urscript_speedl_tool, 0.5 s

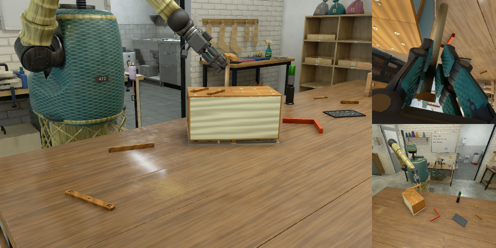R 129 142 1258, 69 71 -14, 20 0 98, 15. Base. Camera 387, 0 29 96, 100 1 0

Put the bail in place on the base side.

speedl(in_tool([0.095, -0.022, 0.105, 0.00, -0.01, 0.00]), a=5)
rq_move(255)
set_base([0.000, 0.000, 0.000])
